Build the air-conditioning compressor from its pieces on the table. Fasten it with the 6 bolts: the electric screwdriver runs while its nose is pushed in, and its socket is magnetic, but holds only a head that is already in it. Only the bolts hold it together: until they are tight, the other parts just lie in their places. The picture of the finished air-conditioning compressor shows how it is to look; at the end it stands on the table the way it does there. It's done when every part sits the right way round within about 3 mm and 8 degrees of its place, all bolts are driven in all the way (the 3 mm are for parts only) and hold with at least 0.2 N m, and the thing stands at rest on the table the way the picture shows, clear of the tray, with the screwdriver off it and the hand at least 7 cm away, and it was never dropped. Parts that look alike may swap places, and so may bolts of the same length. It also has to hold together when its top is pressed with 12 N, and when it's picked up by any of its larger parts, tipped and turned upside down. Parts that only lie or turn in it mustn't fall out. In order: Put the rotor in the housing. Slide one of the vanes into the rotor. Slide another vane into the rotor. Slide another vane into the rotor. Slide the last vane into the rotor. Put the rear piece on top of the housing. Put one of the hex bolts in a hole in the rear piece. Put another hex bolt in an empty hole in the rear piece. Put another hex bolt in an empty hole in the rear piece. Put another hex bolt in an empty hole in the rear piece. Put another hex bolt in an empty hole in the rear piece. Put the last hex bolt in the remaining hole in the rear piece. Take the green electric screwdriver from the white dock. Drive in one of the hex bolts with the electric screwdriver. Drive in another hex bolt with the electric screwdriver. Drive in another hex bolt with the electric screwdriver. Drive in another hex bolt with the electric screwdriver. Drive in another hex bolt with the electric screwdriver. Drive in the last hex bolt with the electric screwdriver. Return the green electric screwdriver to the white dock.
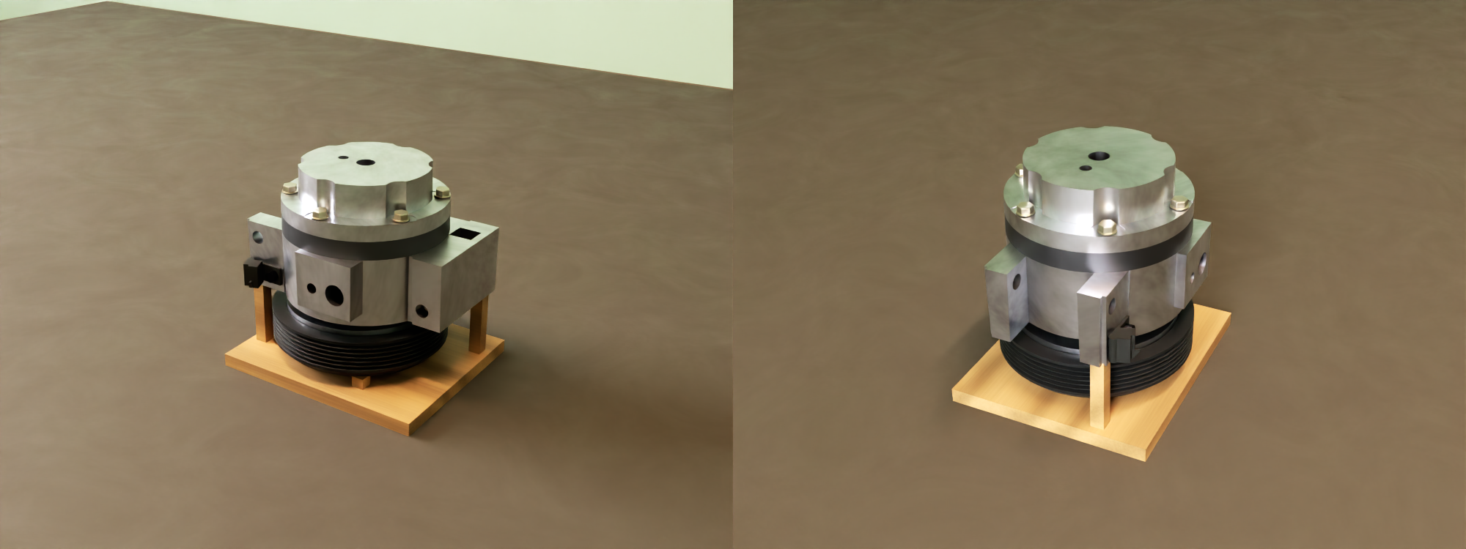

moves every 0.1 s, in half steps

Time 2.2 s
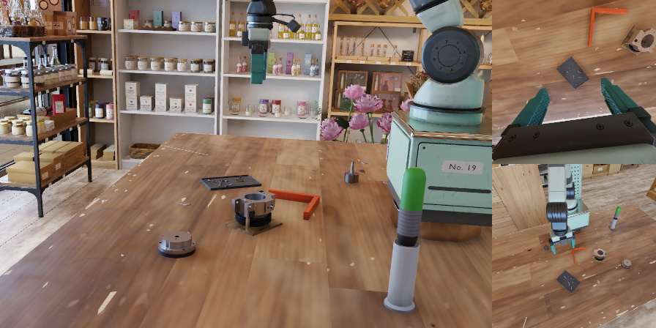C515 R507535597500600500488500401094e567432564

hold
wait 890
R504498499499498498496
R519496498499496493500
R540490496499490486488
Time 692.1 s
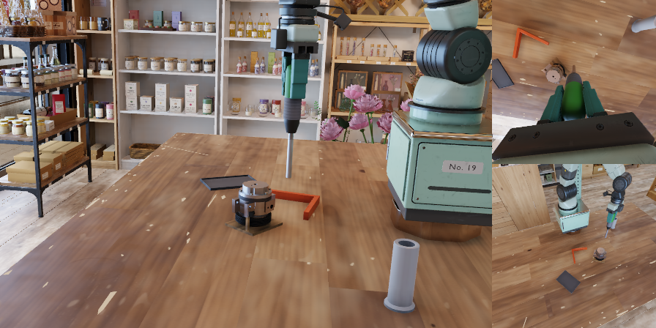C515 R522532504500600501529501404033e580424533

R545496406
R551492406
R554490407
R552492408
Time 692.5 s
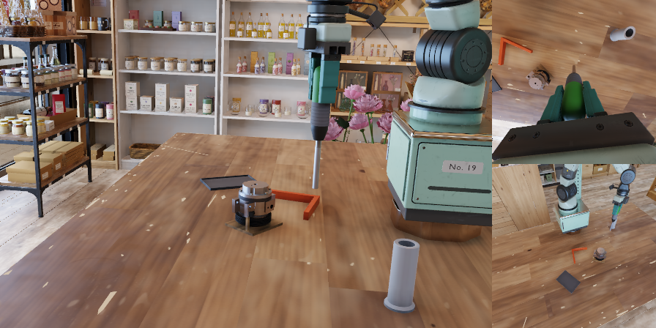C515 R533531484500600501529500404033e583424528

R553494405
R555496411
R556498415
R558496411
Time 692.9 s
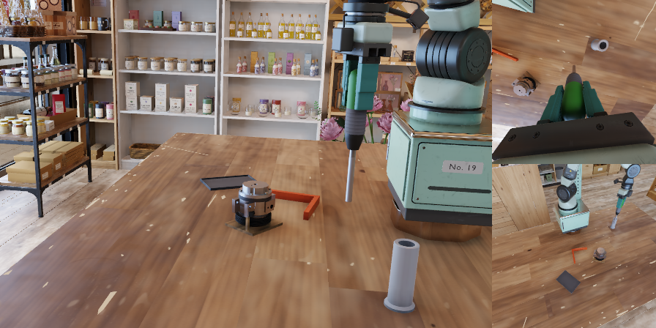C515 R543530467500600501529501404033e583425521

R562494408
R568496411
R565508424498500501500
R551528442
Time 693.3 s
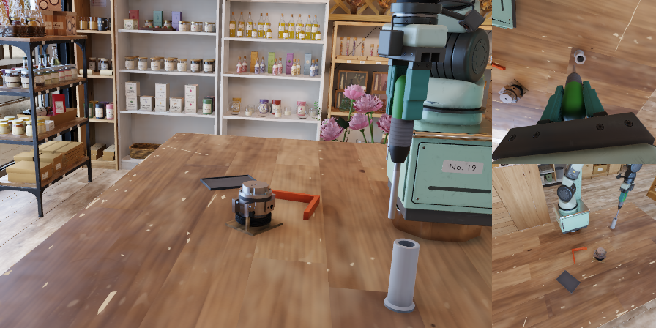C515 R557531449500600501529501404033e583428512

R537550460
R518564484
R503570498
R500572503
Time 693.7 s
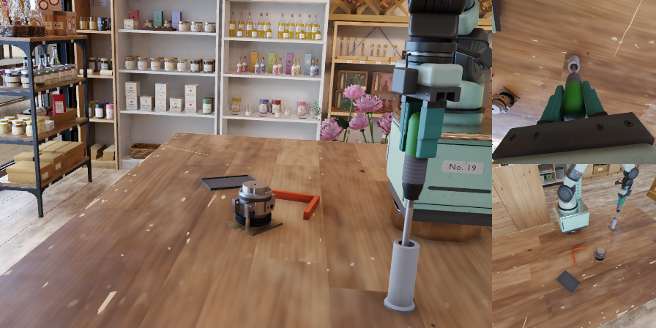C515 R561546444499600500529500404033e580432504

R501572502
R500566500
R500560500
R502546499
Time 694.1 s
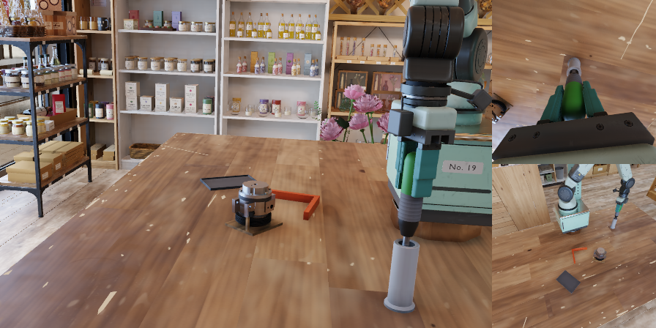C515 R562560444499600500529500404033e576438496

R500528497
R500512500
R500502500
hold
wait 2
